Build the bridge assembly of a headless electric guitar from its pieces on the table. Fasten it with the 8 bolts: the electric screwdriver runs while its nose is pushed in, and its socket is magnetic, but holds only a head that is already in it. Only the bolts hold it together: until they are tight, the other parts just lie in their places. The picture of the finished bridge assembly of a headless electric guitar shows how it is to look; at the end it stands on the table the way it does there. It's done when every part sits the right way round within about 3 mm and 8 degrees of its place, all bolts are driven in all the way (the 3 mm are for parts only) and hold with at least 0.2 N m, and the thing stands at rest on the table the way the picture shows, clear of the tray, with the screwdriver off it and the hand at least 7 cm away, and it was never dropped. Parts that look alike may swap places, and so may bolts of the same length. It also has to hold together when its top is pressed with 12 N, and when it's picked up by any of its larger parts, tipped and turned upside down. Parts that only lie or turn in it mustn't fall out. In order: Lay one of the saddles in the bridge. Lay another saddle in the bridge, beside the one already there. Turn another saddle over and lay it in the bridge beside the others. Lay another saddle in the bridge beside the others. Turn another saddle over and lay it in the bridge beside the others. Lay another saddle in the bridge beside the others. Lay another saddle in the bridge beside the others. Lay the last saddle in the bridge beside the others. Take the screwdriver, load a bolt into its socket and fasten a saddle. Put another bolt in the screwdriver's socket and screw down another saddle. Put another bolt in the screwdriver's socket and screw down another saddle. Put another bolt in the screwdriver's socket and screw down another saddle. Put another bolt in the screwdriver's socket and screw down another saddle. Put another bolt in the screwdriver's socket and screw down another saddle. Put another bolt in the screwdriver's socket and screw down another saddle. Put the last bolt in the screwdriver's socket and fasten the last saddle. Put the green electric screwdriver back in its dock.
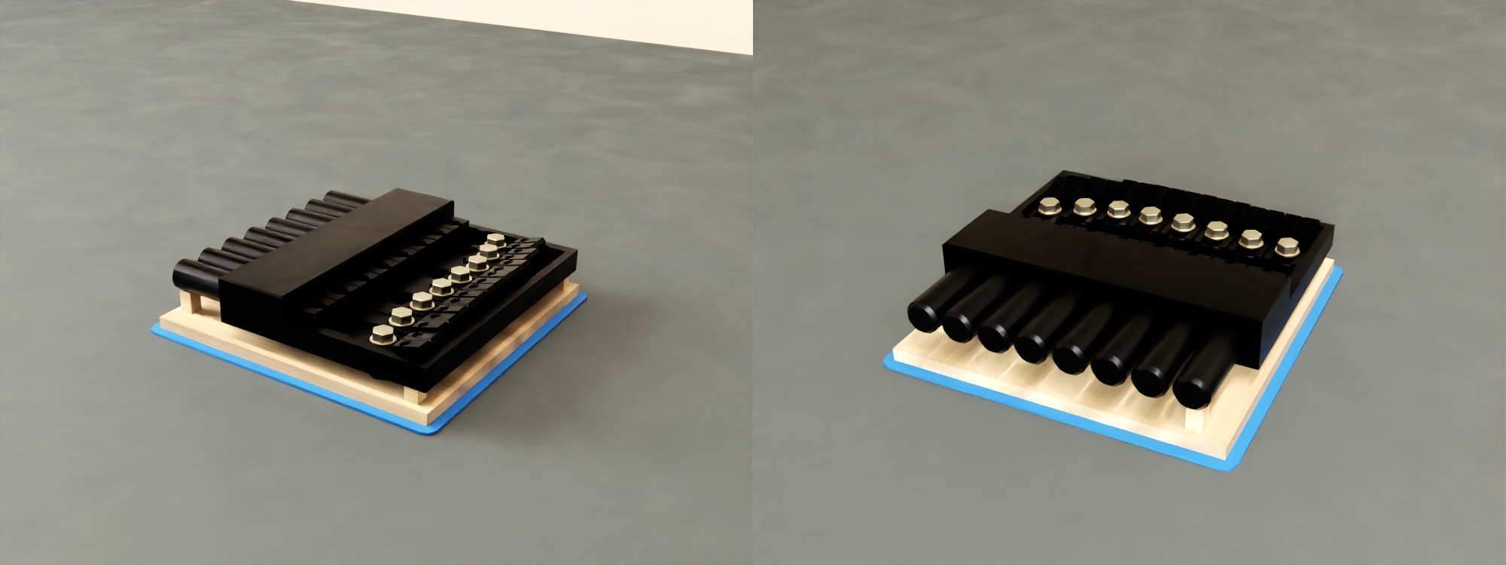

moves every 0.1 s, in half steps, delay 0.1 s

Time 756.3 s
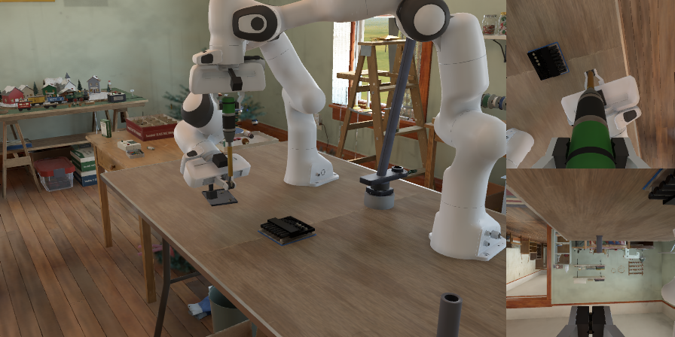C517 R481620580555541427580500560003e497519691 L481564580500600499404500473035e600507565

R498494498498478498500
R500496498496476496500
R500494498496478496500
R500494500498480496500
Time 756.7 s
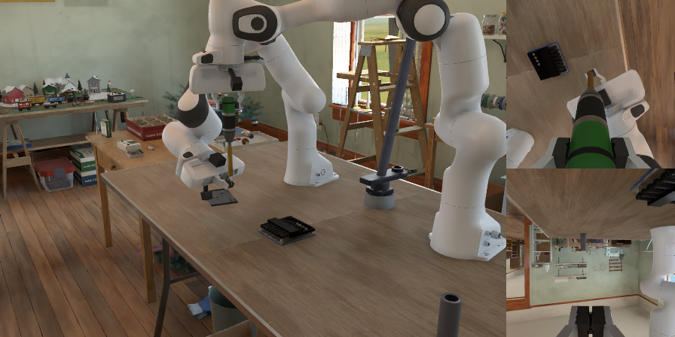C517 R481619580568539437568500573003e493522690 L481564580500600499404500473035e600507565

R498490500498484498500
R498490500498486500500
R500488500498486500500
R500490500500486500500
